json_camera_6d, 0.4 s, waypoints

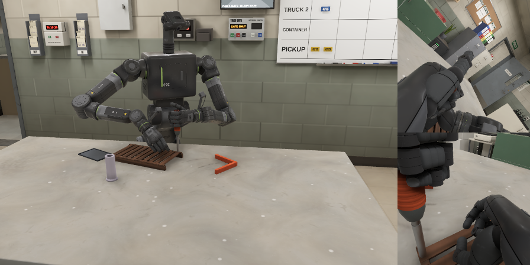R -139 86 1570, 58 78 22, 24 10 -97, 6, tips 18 32 106, 18 62 108, 6 43 74, -10 40 66, -21 39 60. L -160 -88 1577, -100 -6 2, 3 -24 97, 0, tips 68 -94 79, 22 -43 75, 5 -37 69, -11 -36 68, -29 -47 75. Base. Camera 618, -1 -95 -31
{"right": {"position": [-0.139, 0.086, 1.570], "rotation": [0.777, -0.615, 0.136, 0.244, 0.095, -0.965], "gripper": 0.006, "thumb": [0.018, 0.032, 0.106], "index": [0.018, 0.062, 0.108], "middle": [0.006, 0.043, 0.074], "ring": [-0.010, 0.040, 0.066], "little": [-0.021, 0.039, 0.060]}, "left": {"position": [-0.160, -0.088, 1.577], "rotation": [0.055, -0.969, -0.242, 0.034, -0.240, 0.970], "gripper": 0.000, "thumb": [0.068, -0.094, 0.079], "index": [0.022, -0.043, 0.075], "middle": [0.005, -0.037, 0.069], "ring": [-0.011, -0.036, 0.068], "little": [-0.029, -0.047, 0.075]}, "base": [0.000, 0.000, 0.000]}

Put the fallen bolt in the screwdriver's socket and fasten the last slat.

{"right": {"position": [-0.138, 0.087, 1.570], "rotation": [0.773, -0.621, 0.128, 0.242, 0.102, -0.965], "gripper": 0.005, "thumb": [0.018, 0.032, 0.106], "index": [0.018, 0.060, 0.108], "middle": [0.006, 0.043, 0.073], "ring": [-0.010, 0.040, 0.065], "little": [-0.021, 0.040, 0.058]}, "left": {"position": [-0.159, -0.085, 1.579], "rotation": [0.059, -0.966, -0.251, 0.036, -0.249, 0.968], "gripper": 0.000, "thumb": [0.065, -0.096, 0.079], "index": [0.022, -0.044, 0.070], "middle": [0.005, -0.039, 0.064], "ring": [-0.011, -0.036, 0.064], "little": [-0.029, -0.047, 0.073]}, "base": [0.001, 0.000, 0.000]}
